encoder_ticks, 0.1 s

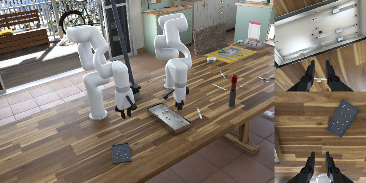R joints -9 -20 14 146 6 53 0, 409 -300 171, 0 0 -100, 0 -100 0, 27. L joints 53 14 -20 124 9 48 -84, 437 66 92, -10 2 -100, -93 36 9, 27. Camera 1476 -857 920, -76 46 -46, 55 83 -8
1941,1825,2206,3710,2115,2651,2051,27,2655,2202,1823,3460,2153,2600,1094,27

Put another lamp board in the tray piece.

1941,1825,2205,3709,2115,2651,2050,27,2605,2184,1808,3482,2137,2590,984,27
